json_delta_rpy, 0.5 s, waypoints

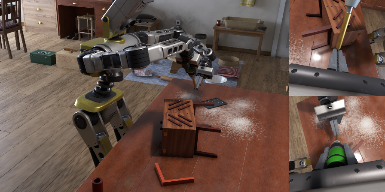R 402 141 308, 0 58 -82, 100 0 -1, 37. L 402 236 188, 0 -75 -66, -100 0 1, 1. Base. Camera 987 -1352 885, -45 79 -41, 86 50 2

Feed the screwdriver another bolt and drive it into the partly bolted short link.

{"right": {"rotation": {"roll": 0.1, "pitch": -0.1, "yaw": -0.1}, "grip": 0.00}, "left": {"position": {"x": -0.8, "y": -2.9, "z": 3.9}, "rotation": {"roll": -0.9, "pitch": -0.1, "yaw": -0.2}, "grip": 0.00}, "base": {"forward": -0.6, "left": 0.1, "turn_left": 0.0}}
